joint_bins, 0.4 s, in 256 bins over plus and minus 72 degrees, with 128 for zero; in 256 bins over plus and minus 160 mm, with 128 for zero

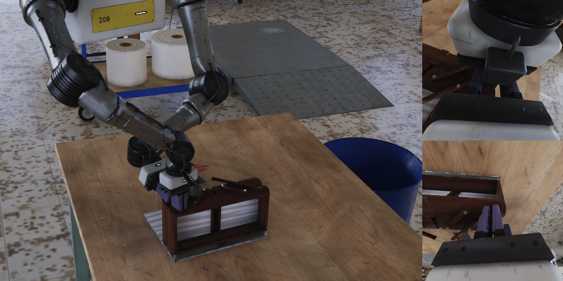R joints 73 15 -122 78 78 -52 -112, 500 -72 179, 1 1 -100, 7 -100 -1, 5. L joints 30 2 -85 75 -40 -78 -82, 475 -74 201, 93 7 -36, 7 -100 0, 33. Torso joints 584. Base. Camera 1778 -906 1174, -71 52 -46, 58 81 2

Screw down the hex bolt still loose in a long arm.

128 128 128 128 128 128 128 0 128 128 128 128 128 128 128 1 128 128 128 128
